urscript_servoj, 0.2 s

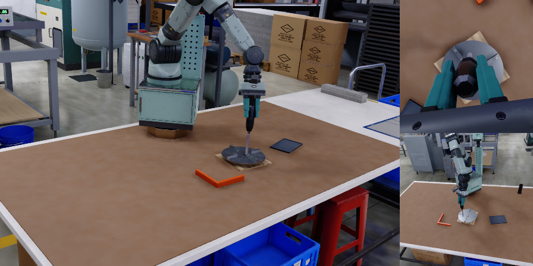R joints -33 36 30 111 -52 36 -94, 310 361 219, 27 7 -96, 24 -97 0, 29. Camera 1976 261 739, -94 -5 -35, -8 99 7
servoj([-0.5778, 0.6221, 0.5295, 1.9350, -0.9117, 0.6367, -1.6392])
rq_move(177)

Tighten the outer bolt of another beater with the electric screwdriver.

servoj([-0.5278, 0.5383, 0.5128, 2.0857, -0.9407, 0.5520, -1.6126])
rq_move(255)
